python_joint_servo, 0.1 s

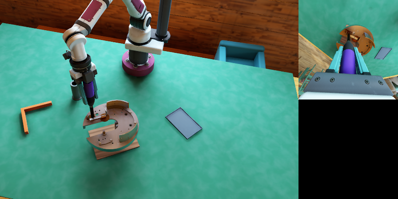R joints 17 29 79 -11 80 -95, 459 -93 241, 13 16 -98, -77 63 0, 35. Camera 1067 175 1042, -63 -6 -77, -18 98 7
arm.servo_j([0.296, 0.505, 1.387, -0.196, 1.392, -1.650])
arm.gripper.move(0.035)

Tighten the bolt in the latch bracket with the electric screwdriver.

arm.servo_j([0.294, 0.502, 1.391, -0.192, 1.380, -1.646])
arm.gripper.move(0.000)
